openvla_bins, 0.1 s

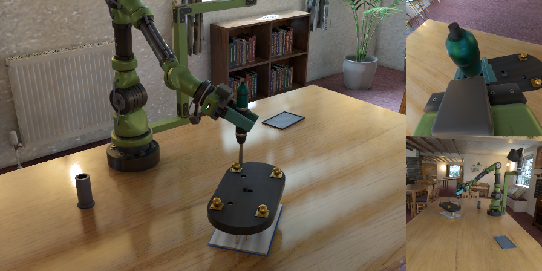R 119 -34 1217, 85 52 -8, -33 40 -86, 35. Camera 718, -2 -91 -42

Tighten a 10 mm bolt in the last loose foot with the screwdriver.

128 129 128 128 128 128 0
